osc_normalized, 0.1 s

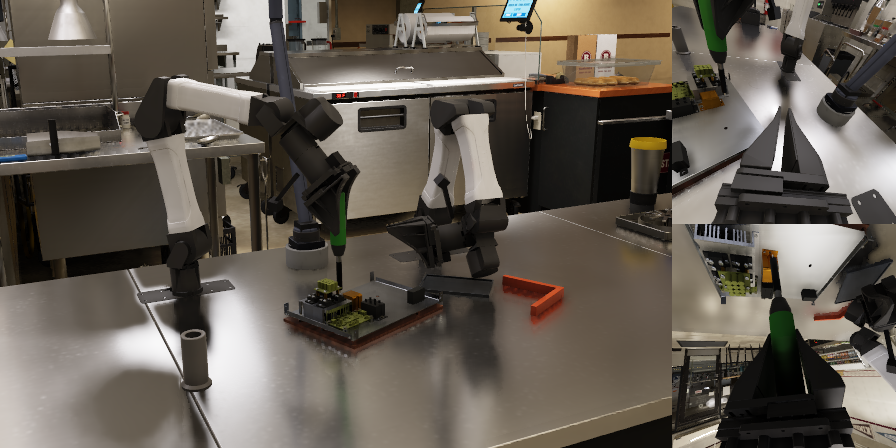R 303 -53 930, 47 45 -76, -70 72 -1, 30. L 220 110 887, -29 -94 -15, -95 30 1, 9. Camera 1538 -589 1307, -89 38 -26, 40 92 -2

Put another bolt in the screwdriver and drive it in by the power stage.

[0.004, -0.002, -0.018, 0.000, 0.000, 0.000, 0.46, 0.000, 0.000, 0.000, 0.000, 0.000, 0.000, 0.76]
